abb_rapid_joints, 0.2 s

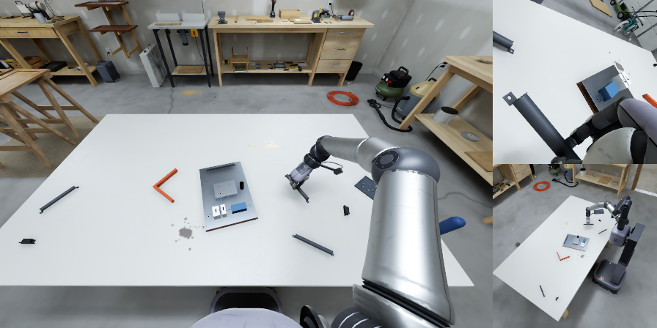R joints 108 29 21 64 -5 -69 -130, 509 -209 846, 3 -5 -100, -47 88 -6, 3, tips 13 28 104, 13 50 105, 6 37 56, -9 35 50. Torso joints 767. Base. Head 0 50. Camera 129 -2 1436, 65 0 -76, 0 -100 0
MoveAbsJ [108.4,28.6,21.3,63.7,-4.7,-69.4,-129.8], vmax, fine, tool0;
g_MoveTo 2.9;
Set_thumb [13.0,28.2,104.1];
Set_index [13.1,50.5,105.3];
Set_middle [5.8,37.0,55.8];
Set_ring [-8.6,34.9,49.8];
Set_torso [766.8];
Set_base [0.0,0.0,0.0];
Set_head [-0.1,49.6];

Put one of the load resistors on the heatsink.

MoveAbsJ [109.9,28.8,21.1,64.5,-4.9,-70.2,-129.2], vmax, fine, tool0;
g_MoveTo 0.0;
Set_thumb [13.7,34.4,102.4];
Set_index [13.3,45.2,104.2];
Set_middle [5.7,37.0,55.6];
Set_ring [-8.6,34.2,50.2];
